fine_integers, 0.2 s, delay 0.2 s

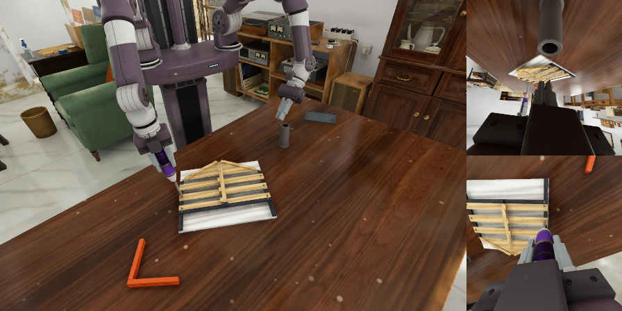R 530 -272 937, 7 13 -99, -14 -98 -14, 35. L 462 203 922, 26 -65 -71, 95 30 8, 2. Base. Camera 1147 -329 1423, -71 33 -63, 46 89 -5
53001,-27219,93727,-29988,2208,-885,3454,46245,20316,92181,14667,19239,-5097,178,0,0,0

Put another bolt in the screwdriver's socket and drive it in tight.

51836,-31177,93074,-27764,2215,-1504,0,45975,13040,91305,16440,17935,-5976,0,2,7,3
